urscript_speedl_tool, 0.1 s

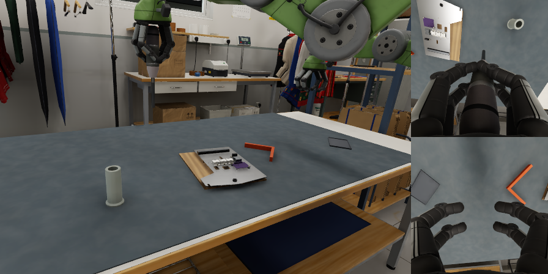R 456 137 1110, 0 100 0, -92 0 -40, 44, tips 18 -30 131, 18 30 131, -18 30 131, -18 -30 131. L -142 25 754, 0 99 11, -85 6 -53, 0, tips 22 3 141, 18 -9 143, -18 -8 143, -18 18 146. Base. Camera 404, 2 31 95, 100 -6 0

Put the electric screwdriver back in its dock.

speedl(in_tool([0.000, 0.000, 0.000, 0.00, 0.00, 0.00]), a=5) # right
rq_move(166) # right
set_thumb([0.000, 0.000, 0.000]) # right
set_index([0.000, 0.000, 0.000]) # right
set_middle([0.000, 0.000, 0.000]) # right
set_ring([0.000, 0.000, 0.000]) # right
speedl(in_tool([0.030, 0.064, 0.041, 0.00, 0.00, 0.00]), a=5) # left
rq_move(255) # left
set_thumb([0.000, 0.000, 0.000]) # left
set_index([0.000, 0.000, 0.000]) # left
set_middle([0.000, 0.000, 0.000]) # left
set_ring([0.000, 0.000, 0.000]) # left
set_base([0.000, 0.000, 0.00])
